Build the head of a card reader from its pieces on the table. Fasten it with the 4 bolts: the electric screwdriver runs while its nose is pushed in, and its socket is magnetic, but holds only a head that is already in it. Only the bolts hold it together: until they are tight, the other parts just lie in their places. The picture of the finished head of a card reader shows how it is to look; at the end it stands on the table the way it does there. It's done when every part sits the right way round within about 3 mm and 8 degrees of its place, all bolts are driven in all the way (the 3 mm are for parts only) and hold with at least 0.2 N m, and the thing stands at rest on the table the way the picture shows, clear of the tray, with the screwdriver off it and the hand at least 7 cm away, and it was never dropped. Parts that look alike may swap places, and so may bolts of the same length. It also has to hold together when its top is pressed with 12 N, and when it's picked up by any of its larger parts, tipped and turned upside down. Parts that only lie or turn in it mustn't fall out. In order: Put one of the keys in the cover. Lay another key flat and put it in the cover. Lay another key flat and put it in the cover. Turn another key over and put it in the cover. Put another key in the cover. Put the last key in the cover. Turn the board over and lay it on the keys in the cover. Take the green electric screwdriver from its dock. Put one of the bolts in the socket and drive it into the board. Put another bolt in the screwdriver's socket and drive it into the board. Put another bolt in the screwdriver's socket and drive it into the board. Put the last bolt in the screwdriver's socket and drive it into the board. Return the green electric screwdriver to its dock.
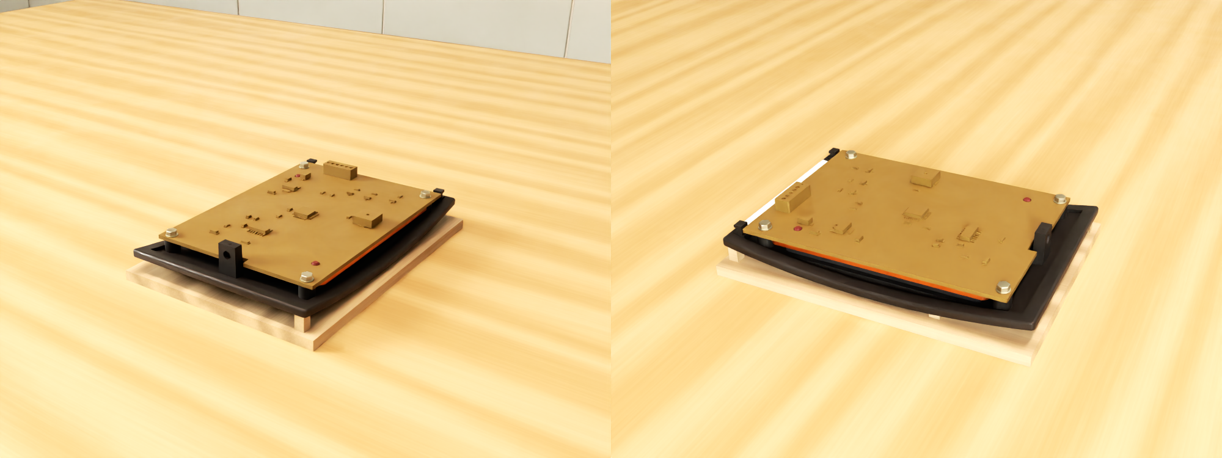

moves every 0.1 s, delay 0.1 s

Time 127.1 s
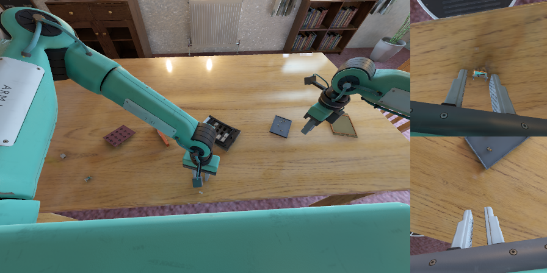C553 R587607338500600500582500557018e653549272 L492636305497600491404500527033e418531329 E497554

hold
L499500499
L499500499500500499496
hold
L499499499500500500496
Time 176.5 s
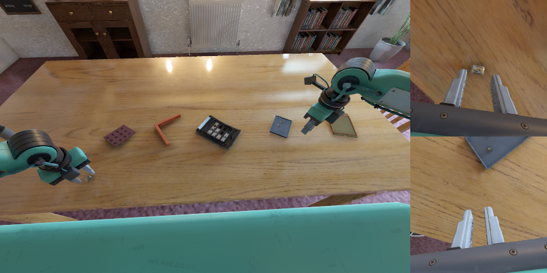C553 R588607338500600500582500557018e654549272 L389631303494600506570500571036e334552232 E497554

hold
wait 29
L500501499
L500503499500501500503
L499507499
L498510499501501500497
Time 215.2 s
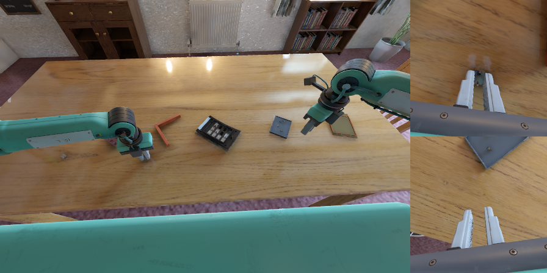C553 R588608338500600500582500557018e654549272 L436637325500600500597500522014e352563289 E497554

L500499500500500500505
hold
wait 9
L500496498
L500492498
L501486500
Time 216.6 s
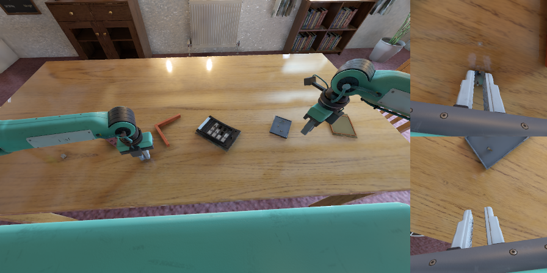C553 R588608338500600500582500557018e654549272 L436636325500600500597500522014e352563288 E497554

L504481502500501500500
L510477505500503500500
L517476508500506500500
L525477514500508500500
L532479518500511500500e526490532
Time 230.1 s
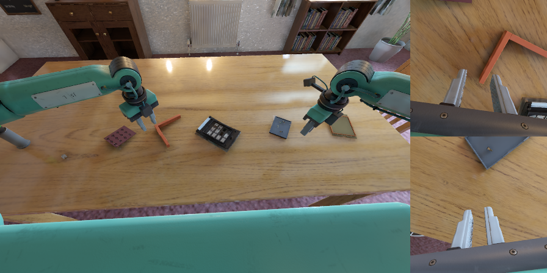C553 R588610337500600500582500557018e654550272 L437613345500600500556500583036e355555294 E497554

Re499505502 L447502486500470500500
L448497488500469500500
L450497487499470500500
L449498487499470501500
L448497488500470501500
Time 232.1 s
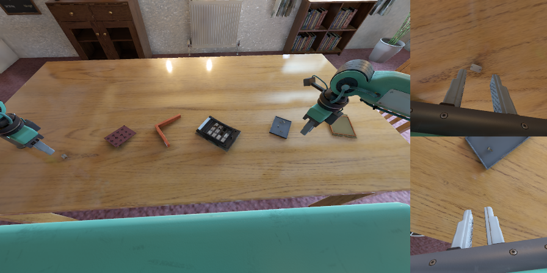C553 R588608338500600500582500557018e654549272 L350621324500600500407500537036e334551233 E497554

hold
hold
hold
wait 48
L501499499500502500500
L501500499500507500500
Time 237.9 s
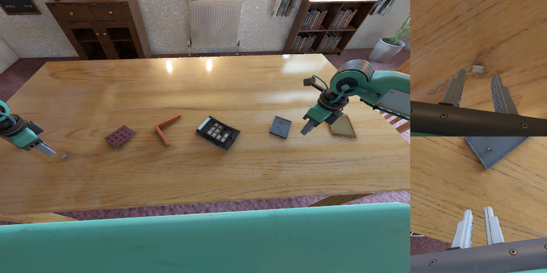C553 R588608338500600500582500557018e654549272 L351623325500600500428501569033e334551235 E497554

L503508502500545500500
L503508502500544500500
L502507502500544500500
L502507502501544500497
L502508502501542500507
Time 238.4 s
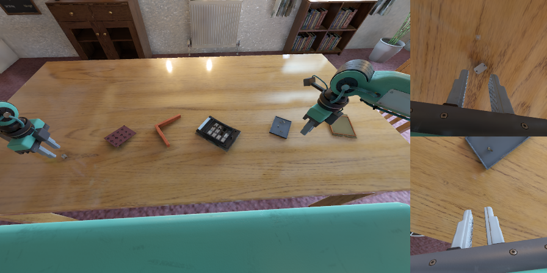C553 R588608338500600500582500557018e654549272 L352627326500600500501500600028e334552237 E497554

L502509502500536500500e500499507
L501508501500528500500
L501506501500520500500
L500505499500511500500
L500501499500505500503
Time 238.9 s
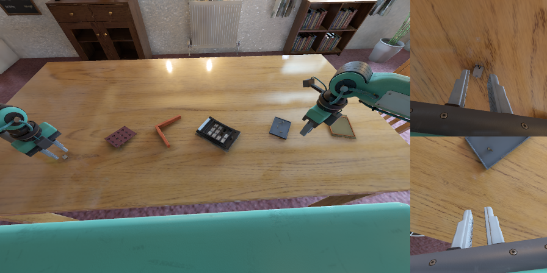C553 R588609338500600500582500557018e654549272 L353633327500600500551500586027e334553239 E497554

hold
L501499499500500500496
hold
hold
hold
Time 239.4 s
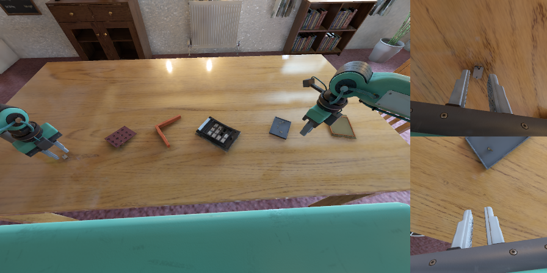C553 R588609338500600500582500557018e654549272 L353633327500600500553500585026e334553239 E497554

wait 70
L500501499
L499502499500500500503
L500504498
L500506498501500500497
L500508498
L500507498
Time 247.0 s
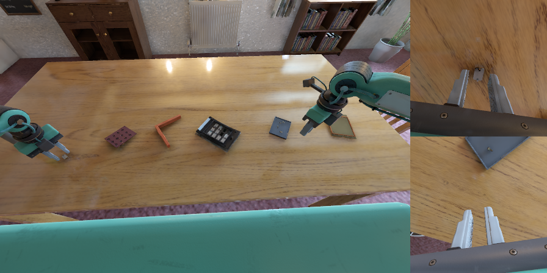C553 R588609338500600500582500557018e654549272 L352636327500600501553499585025e334554239 E497554

L500505499
L500503500
hold
L500500499
hold
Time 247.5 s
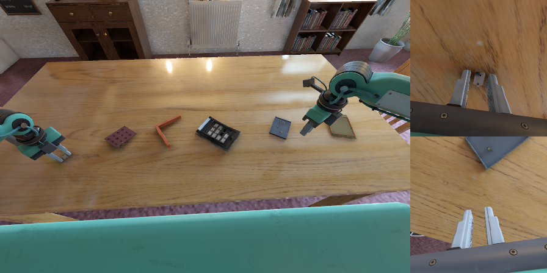C553 R588609338500600500582500557018e654549272 L352638327501600501553499585025e334554239 E497554

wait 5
L500499499500501500495
hold
hold
L500499500500500500495
hold
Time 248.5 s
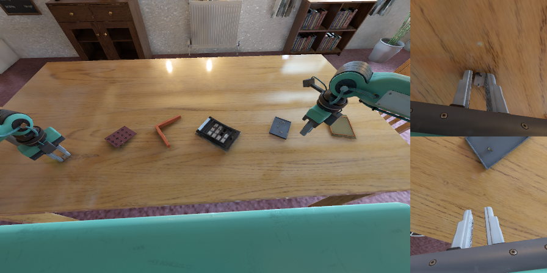C553 R588609338500600500582500557018e654549272 L352638327501600501554499584015e334554239 E497554

L501499499500500500495
hold
L500499499500500500496
hold
L500499499500499500505
hold
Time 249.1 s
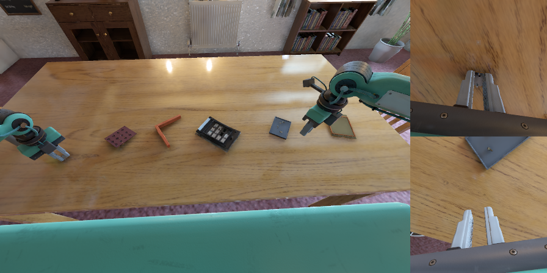C553 R588609338500600500582500557018e654549272 L352638327501600500554499584014e334554239 E497554

hold
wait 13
L501497500
L501494500
L502489500500501500500
L503484500
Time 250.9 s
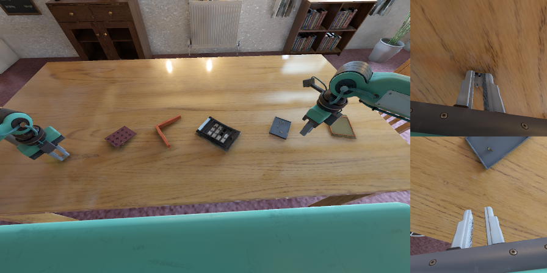C553 R588609338500600500582500557018e654549272 L352637327501600500554500584014e334554239 E497554

L510480502501503500500
L519478503500505500500
L529479504500508500500
L538482506500511500500
L545485507500513500500
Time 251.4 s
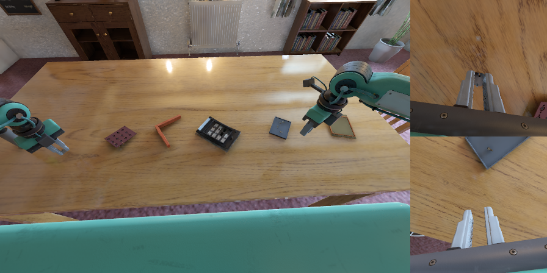C553 R588609338500600500582500557018e654549272 L362627329501600501561499579014e335554242 E497554

L548486508500514500500
L550487507500514500500
L551489507500514500500
L550491507500514500500e508503535
L550492508500514500500
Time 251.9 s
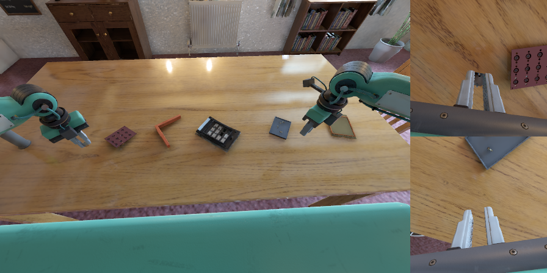C553 R588609338500600500582500557018e654549272 L387621333500600501579499561014e337556257 E497554

L550494509500514500500
L550496509500514499500
L550498509500515499500
L550500508500515500500
L551501508500514500500e524505544
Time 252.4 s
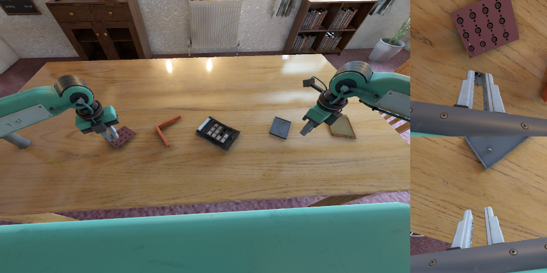C553 R588609338500600500582500557018e654549272 L411618338501600500591499541014e343559273 E497554

L551500507500514500500
L551497507501514499500
L552497507501514499500
L551498508500514500500
L553500509500515500500
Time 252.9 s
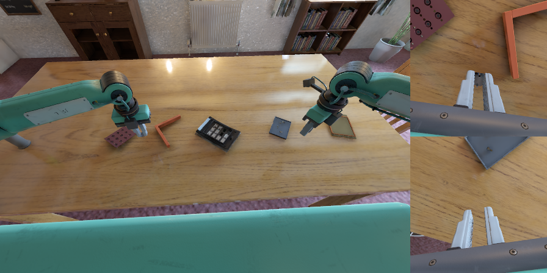C553 R588609338500600500582500557018e654549272 L441618342501600500599499513014e361562299 E497554

L553501509500515500500
L553501508501515499500
L553500508501514499500e544500532
L550500507500514500500
L550501507500514500500
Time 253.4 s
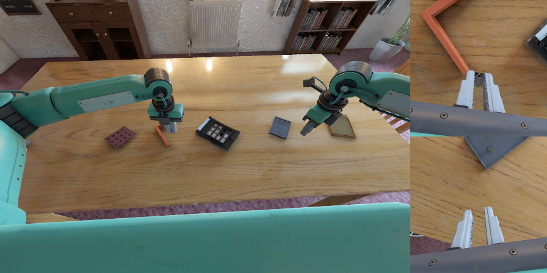C553 R588609337500600500582500557018e653549272 L469619347501600500599500486014e383564317 E497554

L549503507501514499500
L549505508501514499500
L548507509500514500500
L548509509500514500500
L546509508501514499500
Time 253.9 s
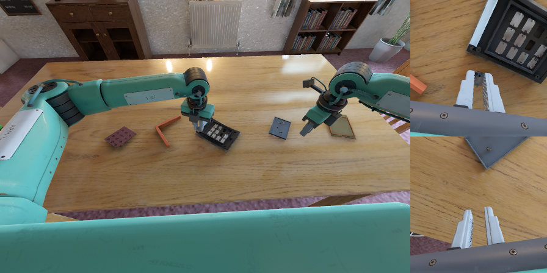C553 R588610337500600500582500557018e653549272 L495623352500600499592500461014e408566328 E497554

L541509506501513499500
L535510505501511499500
L525511504501508499500
L516512502501505500500
L509511500
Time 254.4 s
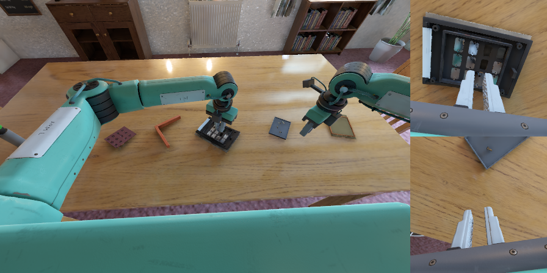C553 R587610337500600500582500557018e653549272 L513628355501600500583499444014e422568330 E497554

L503507499500501500500
L499503499
hold
hold
hold
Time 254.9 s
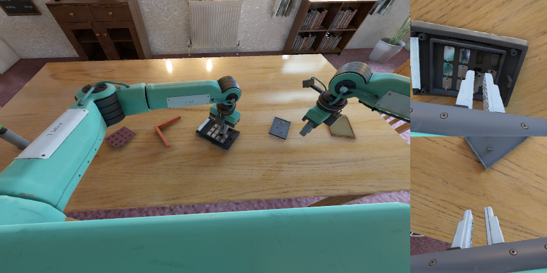C553 R587610337500600500582500557018e653549272 L515632355500600500582500442014e425569330 E497554

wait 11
L499501499
L498503498
L498504498500499500500
L498504499
L498505499
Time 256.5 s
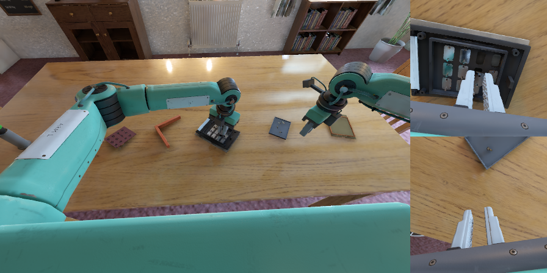C553 R587610337500600500582500557018e653549272 L515633355500600500582500443014e425570330 E497554

L498505499
L499503499
L499501500
L499501500
L499501499
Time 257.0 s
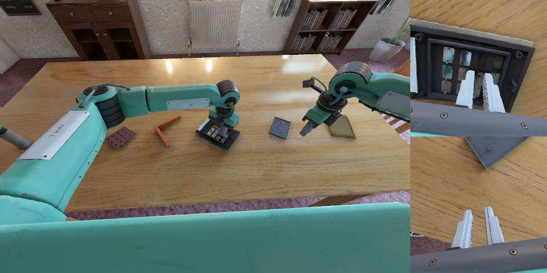C553 R587610337500600500582500557018e653549272 L514635355500600500582500443014e425571330 E497554

L499501499
L499501499
L499499499
hold
hold
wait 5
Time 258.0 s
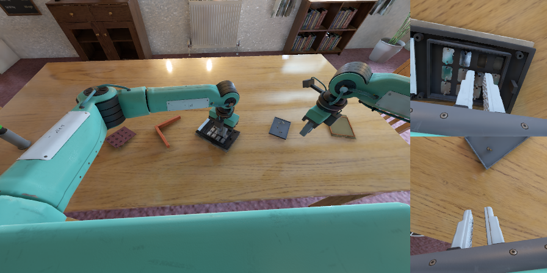C553 R587610337500600500582500557018e653549272 L514636355500600500582500443014e425571329 E497554

hold
L499498499
L499497499500500500514
L499498499500500500504
L499499499500500500495
L499499499500500500496
hold
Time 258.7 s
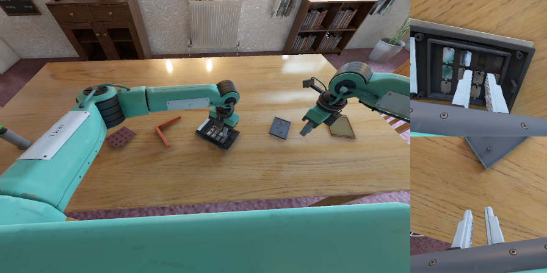C553 R587610337500600500582500557018e653549272 L514635355500600500582500443018e425571330 E497554

hold
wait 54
L499496499
L498491499500500500503
L497485499500498500500
L495482498500496500516
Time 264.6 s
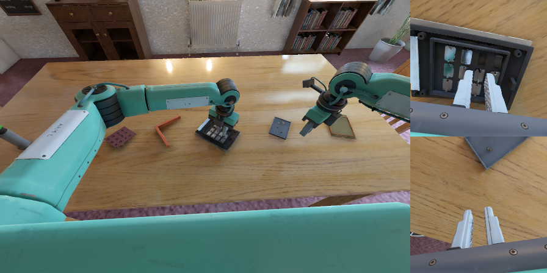C553 R587610337500600500582500557018e653549272 L514632355500600500583500444021e424570330 E497554

L489480498500491500500
L481480498500486500523
L472482497500480500500
L466485497500475500526
L463486497500472500500
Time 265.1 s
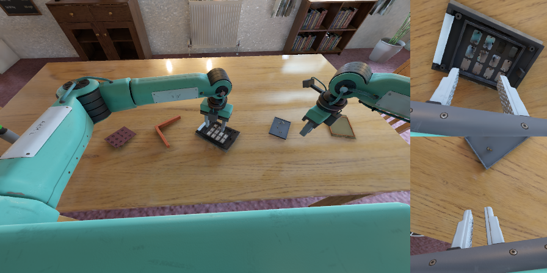C553 R587610337500600500582500557018e653549272 L503623354500600500596500471078e413566329 E497554

L462487497500471500522
L462489496500470500500
L461491495500468500509
L460493495500466500500
L457495495500465500500
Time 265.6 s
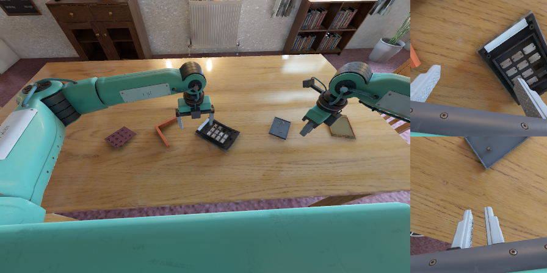C553 R588610337500600500582500557018e653549272 L483618353500600501596499528109e394564323 E497554

L452498496500463500500
L447500497500460500500
L446501497499459500500
L447501497499460500500
L448500497500460500500
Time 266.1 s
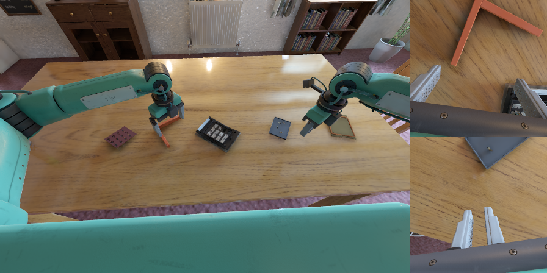C553 R588610337500600500582500557018e653549272 L456618352500600500554500584109e373565310 E497554

L449499497500460500500
L448499497500459501500
L448500497500459501500
L448503497500460500500
L449506496500461500500
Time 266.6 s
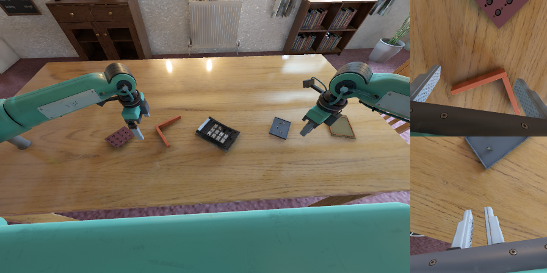C553 R588610337500600500582500557018e654549272 L429618350500600500483500598109e356565293 E497554

L449508496500461500500
L451510496500461500500
L455512497500465500500
L461512498500470501500
L471511499500477501500
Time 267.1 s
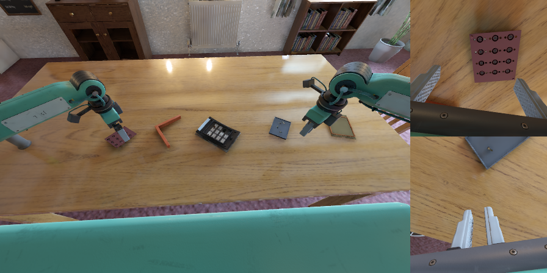C553 R588610338500600500582500557018e654549272 L407623349500600500429500571109e347565279 E497554

L481510499500485500500
L490507499500493500500
L496505499500497500500
L500502499
hold
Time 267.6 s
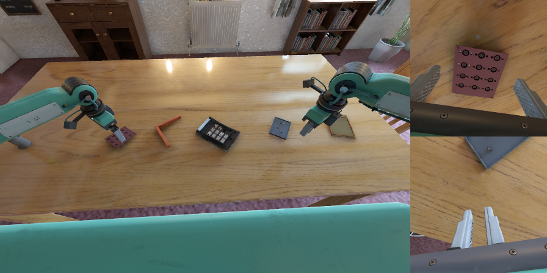C553 R588610338500600500582500557018e654549272 L400628349500600499417500555109e345566274 E497554

hold
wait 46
L501501500499500501500
L501503501497500502500
L502507502495500503500
L501510503493500503497
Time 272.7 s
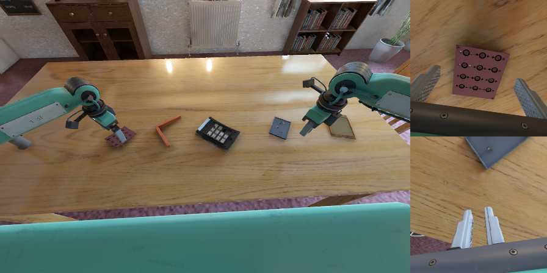C553 R588610338500600500582500557018e654549272 L400629349498600497417500555109e346567277 E497554

L502513502493501503507e510503517
L501513501495501502505
L500510499498500501500
L499508498
L499505498
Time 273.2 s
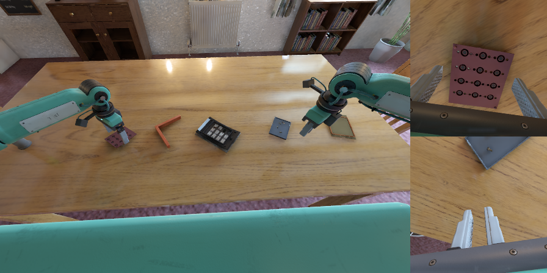C553 R588610337500600500582500557018e654549272 L401636350495599488417502556103e349569282 E497554

L499503498
hold
L500500499500500500503
hold
L500499499500500500496
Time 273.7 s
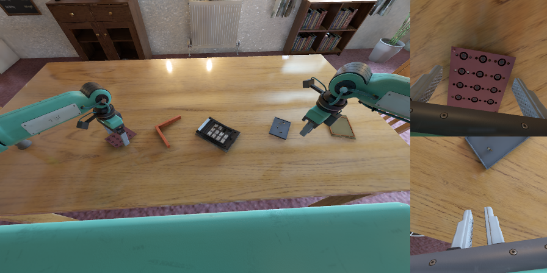C553 R588610338500600500582500557018e654549272 L401637350495599488417502556106e349569282 E497554

L500499499
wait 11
L500500499
L500500499500500500495
hold
hold
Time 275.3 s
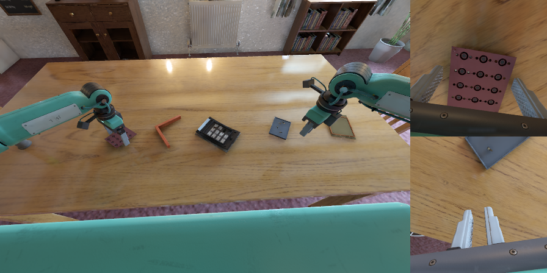C553 R588610338500600500582500557018e654549272 L401637350495599488417502556097e349569282 E497554

L500499499500500500495
hold
L500499500500500500495
hold
L500499499500500500495
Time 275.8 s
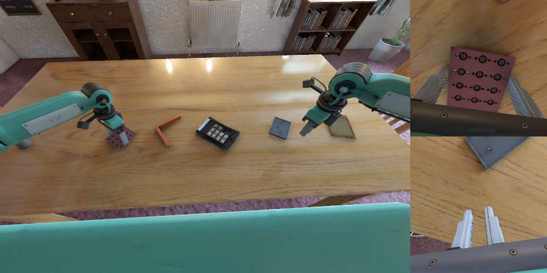C553 R588610338500600500582500557018e654549272 L401637350495599487417503556087e349569282 E497554

hold
hold
hold
L500499499500500500495
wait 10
L500497499
L500494499
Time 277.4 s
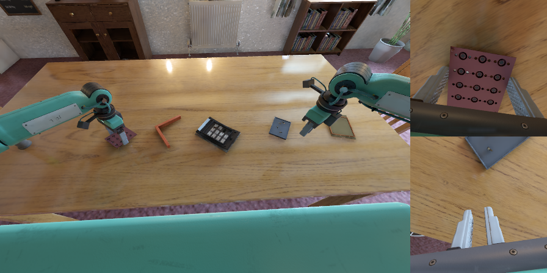C553 R588610338500600500582500557018e654549272 L401637350494599487417503556086e349569282 E497554

L500488499
L501483499501499500500
L506478498501497500500
L514475498500495500500
L523475498500491500500
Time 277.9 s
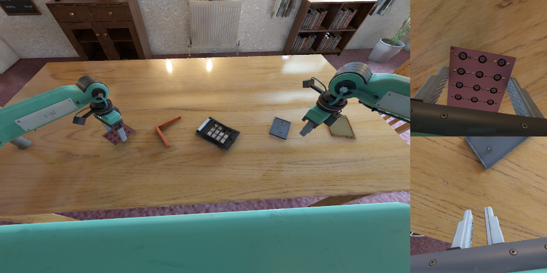C553 R588610338500600500582500557018e654549272 L404628349495599488415502552086e349567283 E497554

L531477498501487500500
L537480497502483499500
L540483495502481499500
L543485494502479500500
L545488492502479500500e516500522
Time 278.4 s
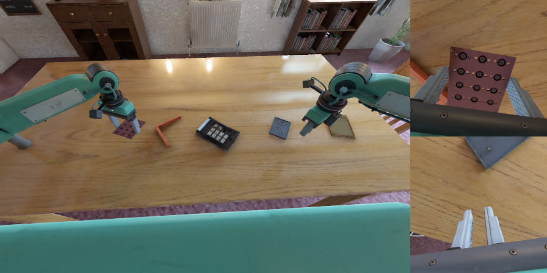C553 R588610338500600500582500557018e654549272 L423618348499599490403501524086e355567291 E497554

L547491493502479500500
L548495495501479500500
L548497496502479500500
L548499495502479500500
L550499494502479500500
